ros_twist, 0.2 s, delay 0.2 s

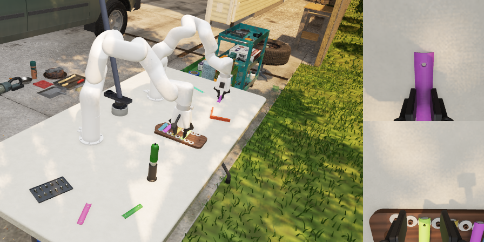R 462 -95 87, 0 0 -100, -100 -4 0, 45. L 428 623 29, 0 0 -100, 99 16 0, 19. Camera 1058 -1475 1010, -35 80 -49, 88 46 12

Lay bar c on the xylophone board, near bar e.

right_twist: {linear: {x: 0.000, y: 0.000, z: 0.000}, angular: {x: 0.00, y: 0.00, z: 0.00}}
right_gripper: {position: 0.045}
left_twist: {linear: {x: -0.009, y: -0.037, z: -0.007}, angular: {x: 0.00, y: 0.00, z: 0.00}}
left_gripper: {position: 0.019}
